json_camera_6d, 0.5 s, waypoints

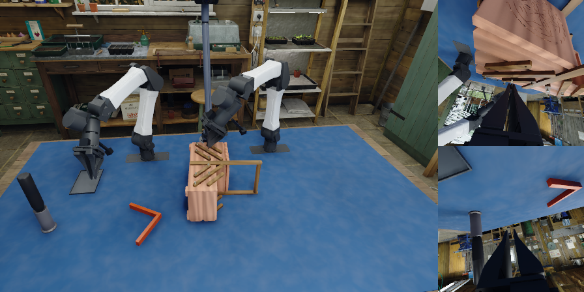R -449 108 945, 6 96 -28, 100 -6 4, 11. L -34 -5 1013, -65 71 27, 29 56 -78, 6. Camera 744, 2 -83 -55
{"right": {"position": [-0.449, 0.108, 0.945], "rotation": [-0.020, 0.286, 0.958, 0.998, -0.056, 0.038], "gripper": 0.011}, "left": {"position": [-0.034, -0.005, 1.013], "rotation": [0.701, 0.432, 0.568, 0.288, 0.557, -0.779], "gripper": 0.006}}

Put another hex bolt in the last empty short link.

{"right": {"position": [-0.518, 0.085, 1.064], "rotation": [0.220, -0.118, 0.968, 0.968, 0.147, -0.202], "gripper": 0.011}, "left": {"position": [-0.034, -0.006, 1.013], "rotation": [0.701, 0.433, 0.567, 0.287, 0.557, -0.780], "gripper": 0.000}}
